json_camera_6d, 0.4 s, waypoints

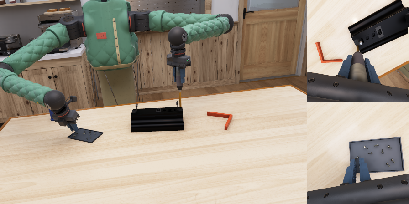R -390 132 1271, 19 67 72, 95 5 -30, 10. L 126 -108 1256, 8 92 39, -72 -22 66, 31. Base. Camera 635, -8 -92 -39
{"right": {"position": [-0.390, 0.132, 1.271], "rotation": [0.237, -0.739, 0.631, 0.954, 0.053, -0.296], "gripper": 0.010}, "left": {"position": [0.126, -0.108, 1.256], "rotation": [-0.686, 0.333, -0.647, -0.724, -0.216, 0.655], "gripper": 0.031}, "base": [0.000, 0.000, 0.000]}

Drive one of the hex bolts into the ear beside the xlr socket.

{"right": {"position": [-0.390, 0.131, 1.272], "rotation": [0.237, -0.739, 0.631, 0.954, 0.053, -0.296], "gripper": 0.010}, "left": {"position": [0.124, -0.107, 1.254], "rotation": [-0.685, 0.338, -0.645, -0.724, -0.217, 0.655], "gripper": 0.021}, "base": [0.000, 0.000, 0.000]}
